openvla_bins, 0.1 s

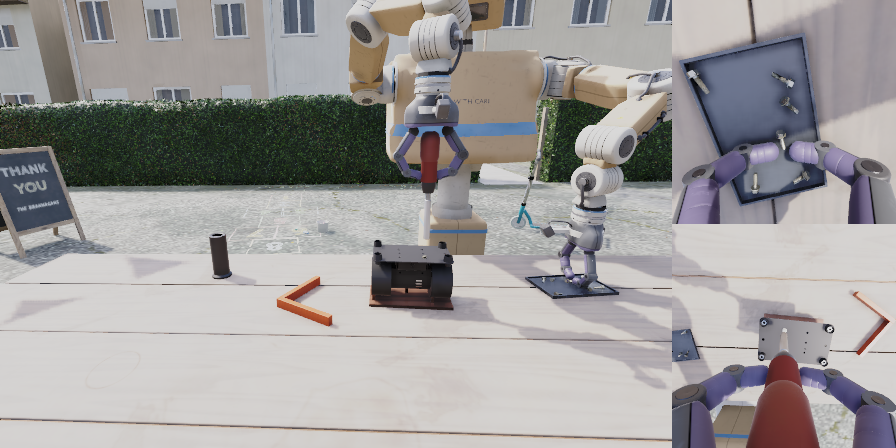R 170 -80 654, 3 96 28, -100 1 7, 23, tips 0 -20 130, 0 19 130. L 532 131 798, 3 94 35, 8 -35 93, 9, tips 0 13 130, 0 -12 131. Base. Camera 366, -2 -96 -28

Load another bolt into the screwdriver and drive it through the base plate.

128 127 128 128 128 128 17 128 128 128 128 128 128 128 130 129 128 128 128 18 128 128 128 128 128 128 128 128 128
